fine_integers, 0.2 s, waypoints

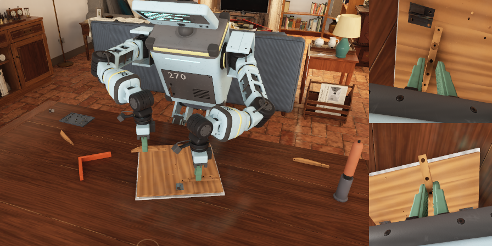R 566 -13 81, 0 1 -100, -91 -42 -1, 10. L 609 224 45, 0 0 -100, -91 -42 0, 21. Base. Camera 1484 485 784, -82 -29 -50, -34 94 1
56565,-1283,8138,-26439,16802,59,1010,60887,22375,4451,-26484,16860,-55,2112,0,0,0

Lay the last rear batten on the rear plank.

56555,-1286,8138,-26437,16800,55,0,60389,23057,6708,-26880,16216,-62,2112,-2,-4,0
